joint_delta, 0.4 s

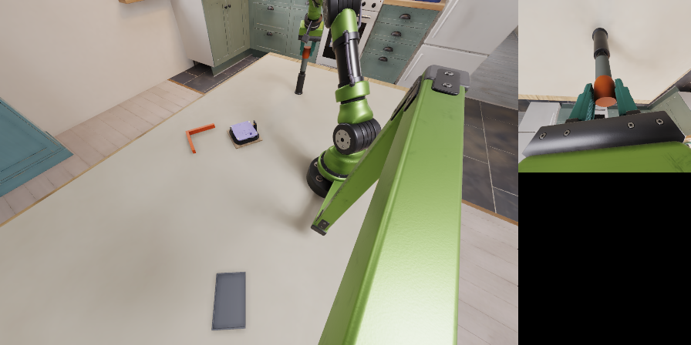R joints 34 40 -29 65 -3 66 -9, 361 -480 966, 14 -37 -92, 93 37 0, 37. Camera 21 439 1297, 33 -49 -81, -83 -56 0

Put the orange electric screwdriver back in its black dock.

R499501501505503493502490
